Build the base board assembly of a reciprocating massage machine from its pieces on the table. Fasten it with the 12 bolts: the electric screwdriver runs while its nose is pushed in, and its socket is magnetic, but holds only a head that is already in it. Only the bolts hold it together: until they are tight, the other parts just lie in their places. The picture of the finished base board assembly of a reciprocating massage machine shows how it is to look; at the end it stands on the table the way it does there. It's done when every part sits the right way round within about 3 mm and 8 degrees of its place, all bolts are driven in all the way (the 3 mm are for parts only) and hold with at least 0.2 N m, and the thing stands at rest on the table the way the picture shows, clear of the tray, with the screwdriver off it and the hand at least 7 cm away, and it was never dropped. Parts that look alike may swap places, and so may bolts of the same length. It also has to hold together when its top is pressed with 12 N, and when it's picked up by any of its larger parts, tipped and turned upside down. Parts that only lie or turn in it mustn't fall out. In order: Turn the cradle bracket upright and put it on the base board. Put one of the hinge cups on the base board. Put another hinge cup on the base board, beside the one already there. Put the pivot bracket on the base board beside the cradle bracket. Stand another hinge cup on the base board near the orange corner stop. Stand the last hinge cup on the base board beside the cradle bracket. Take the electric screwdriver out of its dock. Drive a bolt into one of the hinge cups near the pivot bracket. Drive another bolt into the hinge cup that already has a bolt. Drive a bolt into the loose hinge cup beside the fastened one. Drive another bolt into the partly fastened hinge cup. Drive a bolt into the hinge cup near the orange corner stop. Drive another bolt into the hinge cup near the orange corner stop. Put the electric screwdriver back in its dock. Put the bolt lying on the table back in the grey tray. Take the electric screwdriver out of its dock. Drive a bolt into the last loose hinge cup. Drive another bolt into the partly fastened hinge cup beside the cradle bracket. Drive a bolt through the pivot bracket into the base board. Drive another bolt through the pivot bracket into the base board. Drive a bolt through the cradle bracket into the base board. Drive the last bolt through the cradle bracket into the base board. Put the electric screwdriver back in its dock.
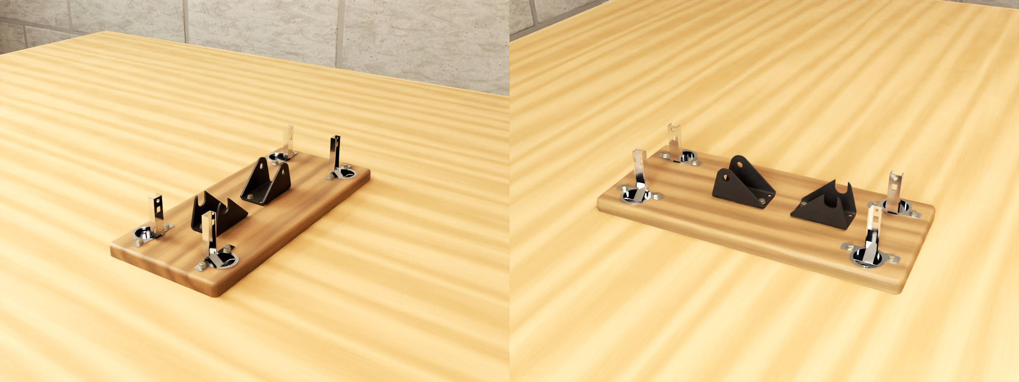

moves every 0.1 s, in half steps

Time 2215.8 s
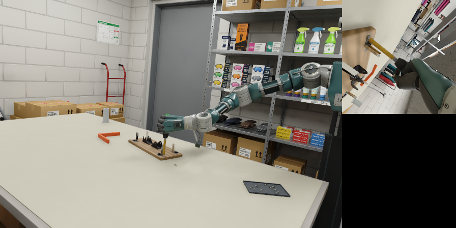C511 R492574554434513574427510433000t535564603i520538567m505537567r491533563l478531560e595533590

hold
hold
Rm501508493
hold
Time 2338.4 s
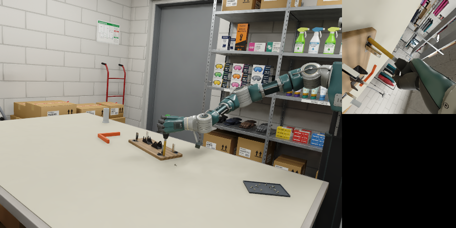C511 R492574554433512573427509432000t535564603i520538567m505536568r491533563l478531560e596534590

hold
Rm500508493
Rr499511491
hold
hold
hold
hold
hold
hold
hold
hold
hold
hold
hold
Rm500508493
Rl501509488
hold
hold
hold
hold
Ri500508488
hold
hold
hold
Rl500508488
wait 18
Ri501508487
hold
hold
hold
hold
hold
hold
hold
hold
hold
hold
hold
hold
Ri500509488
hold
hold
hold
hold
hold
hold
hold
hold
hold
hold
hold
hold
Ri501508488
hold
hold
hold
hold
hold
hold
hold
hold
hold
hold
hold
hold
hold
hold
hold
hold
hold
Ri500509488
hold
hold
hold
hold
hold
hold
hold
hold
Ri501509488
hold
hold
hold
Rm500509494
hold
hold
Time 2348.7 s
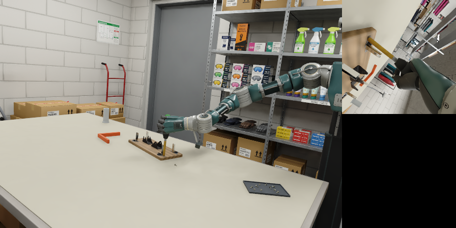C511 R492574554433512574427509432000t535564603i520538567m506536568r491533563l478532560e596534590

hold
hold
Rm500508493
hold
hold
hold
hold
hold
hold
hold
hold
hold
hold
hold
hold
hold
hold
hold
hold
hold
hold
hold
hold
Ri500509489
hold
hold
hold
hold
hold
Rl500508488
hold
Ri501509488
Rm499508493
hold
hold
hold
hold
Rm500508493
hold
hold
hold
hold
hold
hold
hold
hold
hold
Rm500508493
hold
hold
hold
hold
hold
Ri501508488
hold
hold
hold
Rl501508488
hold
hold
hold
hold
hold
hold
hold
hold
Ri500508488
hold
hold
hold
hold
hold
hold
hold
hold
hold
hold
hold
hold
hold
hold
hold
Rl500508488
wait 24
Rl501508487
hold
hold
hold
Rm500509494
hold
hold
hold
hold
Rl500508488
Rm500508493
hold
hold
hold
hold
hold
Ri501508487
hold
Rl501509488
hold
hold
hold
Rr498511491
hold
Ri501508488
hold
hold
Rl500508489
hold
Ri500509488
Rm499508494r499511491
hold
hold
hold
hold
hold
hold
hold
Rm500508493
hold
hold
hold
hold
hold
hold
hold
hold
hold
hold
Rr499511491
hold
hold
hold
Rm500508494
hold
hold
hold
Rr499511492
Ri501509489
hold
hold
hold
Rm500508493l500508488
hold
Rr499511491
hold
hold
hold
hold
hold
hold
hold
Ri501508488
hold
hold
hold
hold
Ri500509488
hold
hold
hold
hold
hold
hold
R504504498
R506502498
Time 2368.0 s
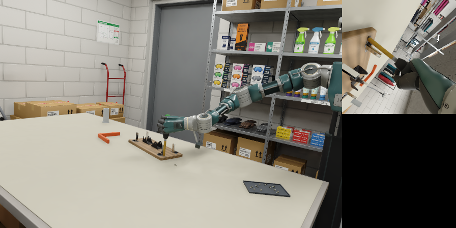C511 R492574554433512574427509432000t535564603i520538567m506536568r491533563l478532560e596534590

R505500496504498500500
R506498493506498499500
R508494488509498501500
R510492483515498505500
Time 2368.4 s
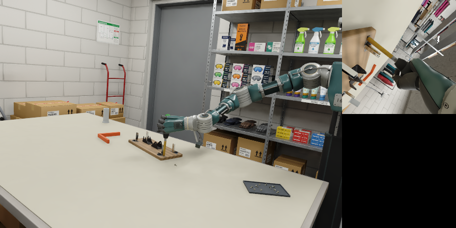C511 R492573553433510574427511432000t535564603i520538568m506536568r491533563l478532560e595534590

R513490475520498507500
R519490468526500511500i501508488
R520490461531500513500
R521492458533500512500
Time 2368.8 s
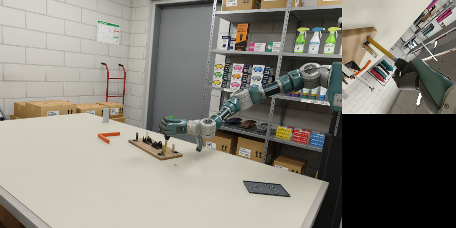C511 R495571546433490574426518435000t535564603i520538567m506536568r491533563l478531560e596538584

R520492461531498511500
R518490466525498509500
R513480475518498506500
R508460488l501508488
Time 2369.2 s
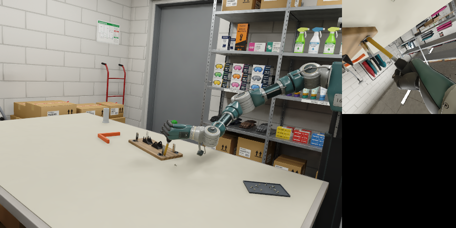C511 R498568539434471569425525438000t535564603i520538567m506536567r491533563l478532560e596540578

R504448498499498498500e488472518
R501440502498496496500
R509444496498494496500
R529456486496492495500
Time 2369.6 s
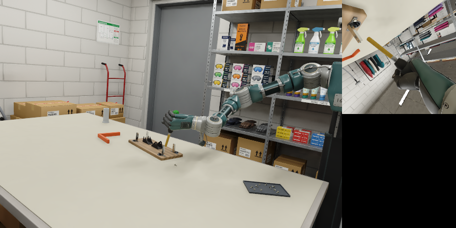C511 R498558538432472568427526437000t535564603i520538567m506536567r491533563l478532560e594534584

R551474472493490494500
R571492461492486492500
R581504455493486490500
R584506453494486492500
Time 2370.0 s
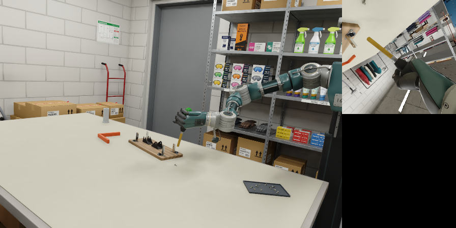C511 R512555530423480561436527428000t535564603i520538567m506536567r491533563l478532560e594532590

R586508452492486492500i500509488
R586508452492486492500r498510491l500508488e503506501
R586506451492486492500
R586504451492486492500
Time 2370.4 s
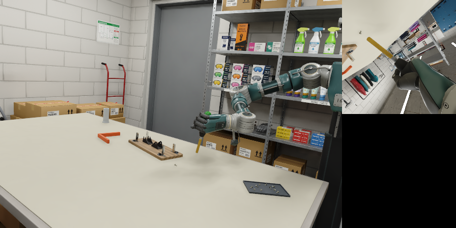C511 R530557519416487552446527420000t535564603i520538567m506536567r490533563l478532560e595533590

R587508450492484492500
R587508450491484493500
R586508451491486493500
R584508451493486494500e506520478
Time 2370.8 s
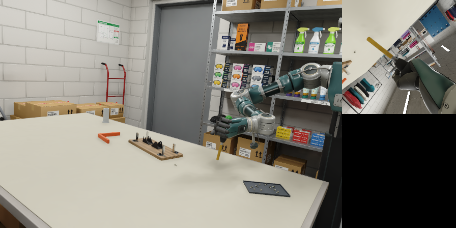C511 R548560508410495543458524413000t535564603i520538567m506536567r490533563l478532560e597538588

R584510453493484494500r499511491
R586508452491484495500m499508493
R586508452491484493500
R586506452491484495500
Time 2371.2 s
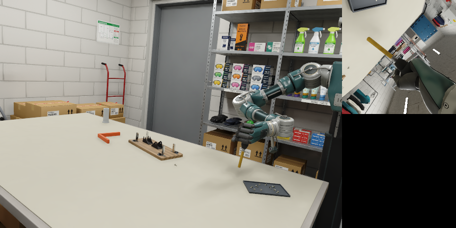C511 R566562497405501531470520407000t535564603i520538567m505536567r491533563l478532560e599544582

R586508452491486495500e515532463
R586510451491486495500
R580510453491486495500m500508493
R570514460494486496500
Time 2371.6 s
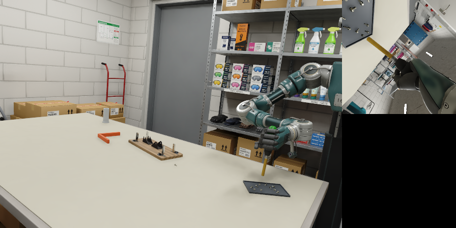C511 R584565486402506520481515403000t535564603i520538567m505536567r491533562l478532560e604552574

R554518468494488496500
R533526481494490496500
R517528493497492497500
R506524499497494499500
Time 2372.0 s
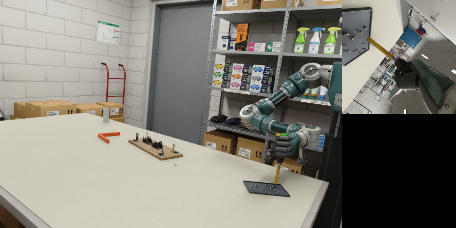C511 R592570481401509512489512401000t535564603i520538567m505536567r491533562l478532560e607556572

R503514501e496496506
R503504501499498498500
hold
Rr499511492
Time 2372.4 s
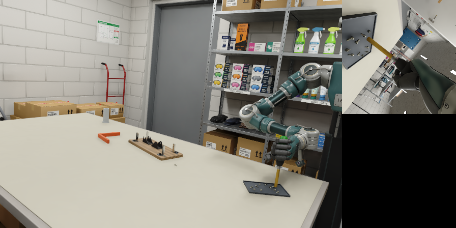C511 R592572481401509511490511401000t535564603i520538567m505536567r491533562l478532560e606556572

hold
Ri501508488
hold
hold
hold
hold
hold
hold
Rm500508494
hold
hold
hold
hold
hold
hold
hold
Ri501509489
hold
hold
hold
hold
hold
hold
Rm500508493
Rr499511491
hold
Ri500509489
hold
hold
hold
hold
hold
hold
hold
hold
hold
hold
hold
hold
hold
Ri501509489
hold
hold
hold
hold
hold
hold
hold
hold
Rr498511492
hold
hold
hold
hold
hold
Rm499508494
hold
Rr499511491
hold
hold
hold
hold
hold
hold
Rm500508493
hold
hold
hold
hold
hold
hold
hold
Rm500508494
hold
hold
hold
Rr499511492
hold
hold
Rm500508493
hold
hold
hold
Rr499511491
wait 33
Rr498511492
hold
hold
hold
hold
hold
Rr499511491l501509488
hold
Rm499508494
hold
hold
Rl500508488
hold
Rm500508493
hold
hold
Ri500509488
hold
hold
hold
hold
hold
Ri501509488
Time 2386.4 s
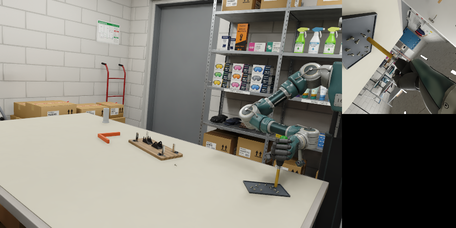C511 R592572481401509511491512401000t535564603i520538567m505536567r491533563l478532560e606556572

R502502499
R502506499498500501500
R502510499
R502510499
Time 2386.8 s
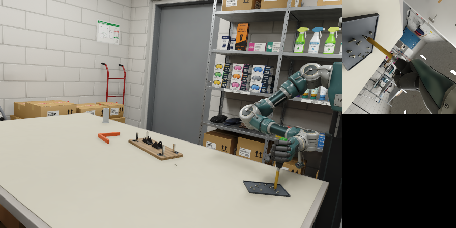C511 R592574481401509511490511401000t535564603i520538567m505536567r491533563l478532560e607556572

R502506499
R504502500
R504500500
hold
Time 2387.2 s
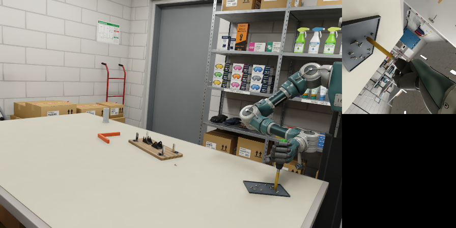C511 R592575480401509510490511401000t535564603i520538567m505536567r491533563l478532560e607557572

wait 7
Rm500508494
hold
Rl500508488
hold
hold
hold
Ri501509489
hold
Rm500508493
hold
hold
hold
hold
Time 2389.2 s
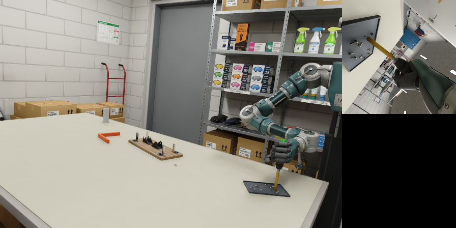C511 R592575480401509510490511401000t535564603i520538567m506536567r491533563l478531560e607557572

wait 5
Rr499511492
hold
R505500502500498500500
R509500505500494500500
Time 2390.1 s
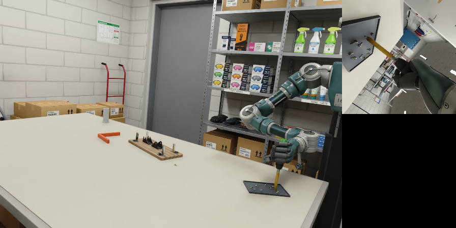C511 R592575480401509510491511401000t535564603i520538567m506536567r491533563l478531560e607557573

R513500510500492500500
R516500513500488500500
R517500515500486500500
R518500516500486500500r499511491
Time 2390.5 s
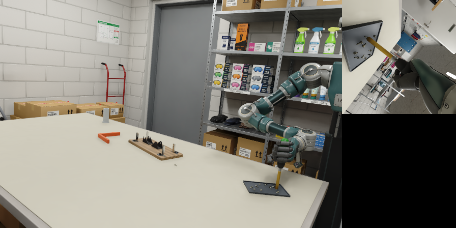C511 R595575483400509502499510401000t535564603i520538567m506536567r491533563l478531560e606555578

R517500515502486499500
R519500514502486499500
R519500514500486500500
R517500515500488500500
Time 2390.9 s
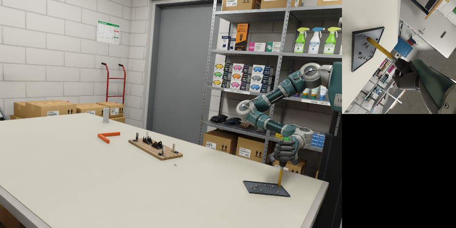C511 R598575485401509491510511401000t535564603i520538567m506536567r491533563l478531560e605552583

R516500513501490502500
R515500511501492502500
R512500508
R509500507500498500500
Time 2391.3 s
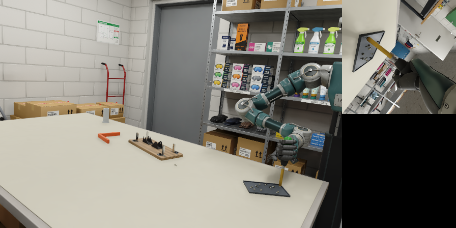C511 R601575487401509485515511402000t535564603i520538567m506536567r491533563l478531560e604550587

R509500507
R510498504
hold
R507496501
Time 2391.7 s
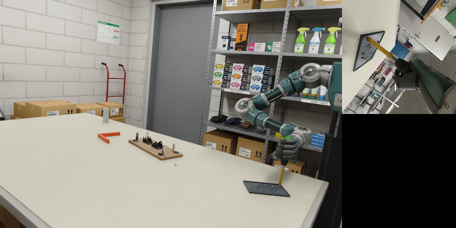C511 R601575488401508485516510402000t535564603i520538568m506536567r491533563l478531560e604550588

R506490499
R502484495505500496500
R496476484512498493500e483482485
R491476473519496490500
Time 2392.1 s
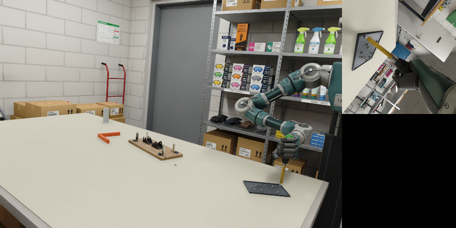C511 R601573487402511485517515402000t535564603i520538567m506536567r491533563l478531560e603548586

R486490462529494486500
R484506452538492482500i500509488
R483518449543492478500
R481528450544492475500
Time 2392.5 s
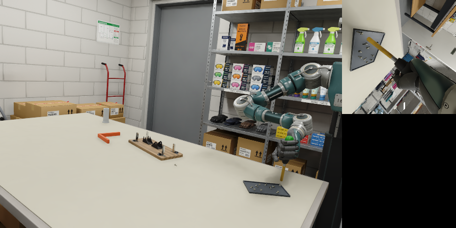C511 R597574477405527485524537411000t535564603i520538567m506536567r491533563l478531560e599545576

R482534453542492476500
R486540456541492474500
R487544460543494473500l501509488
R488546462543494473500
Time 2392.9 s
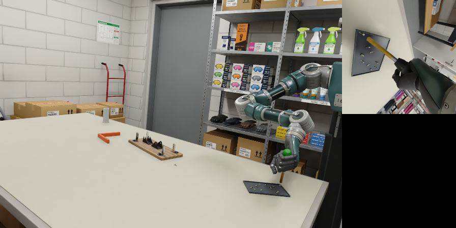C511 R593584467412547493537559428000t535564603i520538567m506536567r491533563l478531560e597543562

R490550467542494471500
R493550473538494473500
R495548478534496477500
R498542486526498480500e512496451
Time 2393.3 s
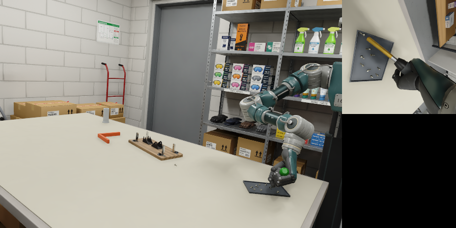C511 R591595462421561504550568447000t535564603i520538567m506536567r491533563l478532560e599542547

R501530493516498487500r498511492
R501516497506498493500l500508488
hold
hold
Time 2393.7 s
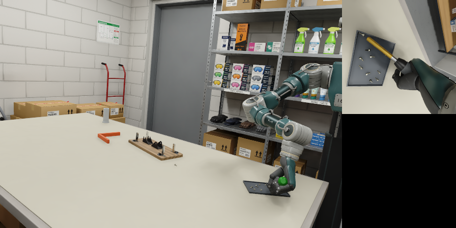C511 R591601460426567510556569455000t535564603i520538567m506536567r490533563l478532560e601542543

R503498501
Ri501508488
Rm499508494
hold
Rr499511491
hold
hold
hold
hold
hold
hold
hold
Rm500508493
hold
hold
Ri501509489
hold
hold
hold
Rl500508489
hold
hold
hold
Rm500508494
hold
hold
hold
Rr499511492
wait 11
Rm500508493
hold
hold
hold
Ri500509489
hold
Rr498511491
hold
hold
hold
hold
hold
hold
hold
Rr499511491
Ri501509489
hold
hold
hold
hold
hold
hold
hold
Rl501509488
hold
hold
hold
hold
hold
hold
hold
Rl500508489
hold
hold
hold
hold
hold
Rm499508494r499511492
hold
hold
hold
Ri501508488
hold
Rm500508493
hold
hold
Rl500508489
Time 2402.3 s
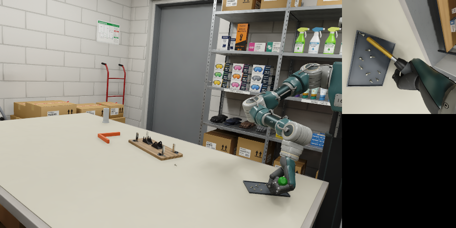C511 R591602461426567510556569454000t535564603i520538567m505536567r491533563l478532560e601542544

hold
hold
hold
Rr499511491
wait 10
Ri501509489m500508493r498511491
hold
hold
hold
hold
hold
hold
hold
hold
Rl500508488
hold
Ri500509489m500508494
hold
hold
Rr499511492
hold
hold
hold
hold
hold
Ri501509489
hold
Rm500508493r499511491
hold
hold
hold
hold
hold
hold
hold
hold
hold
Rl501509488
hold
hold
hold
hold
hold
hold
Rl500508489
hold
hold
hold
hold
Rm499508494
R503498503504502505500
R504498505507506512500
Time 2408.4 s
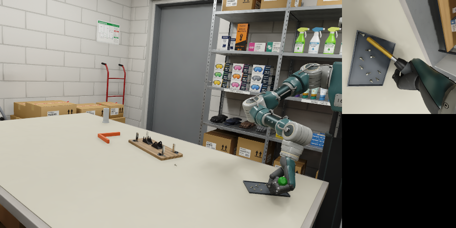C511 R591602461425566511555570455000t535564603i520538567m505536568r491533563l478532560e601542543

R504498505507508517500
R505498507507508517500
R506498508505506511500m500508493
R507498506
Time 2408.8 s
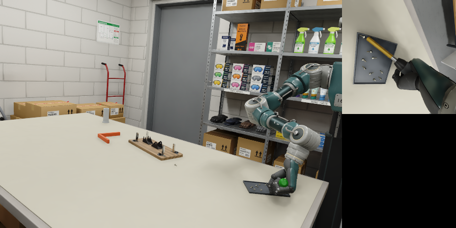C511 R591601462420557518545578456000t535564603i520538567m505536568r491533563l478532560e602543540

R505500507
R505500507
R505500507
R505500507
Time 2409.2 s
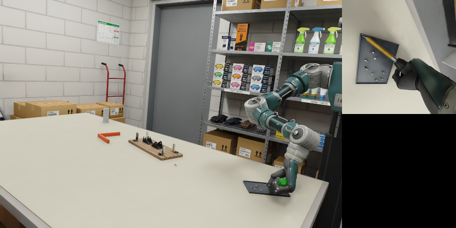C511 R591601464419556518544578456000t535564603i520538567m505536567r491533563l478532560e602543541

R505498507r498511492
R504498505
R502496506503506512500i501508488l500508489
R501490508510512524500
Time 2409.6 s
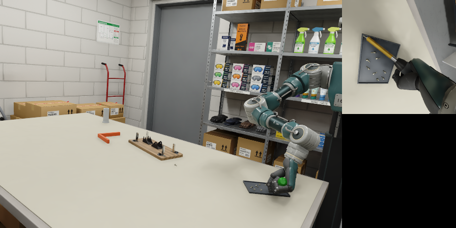C511 R591601465418554520541580456000t535564603i520538567m505536567r490533563l478532560e602543541

R502488510513514531500
R503486507514516533500
R504494505506508515500
R504504500493494488500
